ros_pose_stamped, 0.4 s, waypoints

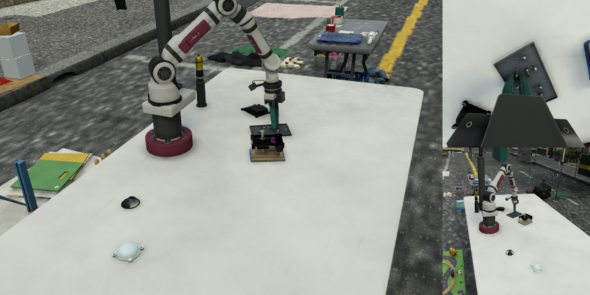R 314 268 778, 8 0 -100, -10 -100 0, 12. Camera 815 -1242 1535, -39 79 -47, 91 42 -4
pose: {position: {x: 0.3144, y: 0.2678, z: 0.7778}, orientation: {x: -0.998, y: 0.049, z: -0.042, w: 0.000}}
gripper: {position: 0.0117}

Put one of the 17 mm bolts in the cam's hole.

pose: {position: {x: 0.3142, y: 0.2670, z: 0.7757}, orientation: {x: -0.998, y: 0.046, z: -0.040, w: -0.004}}
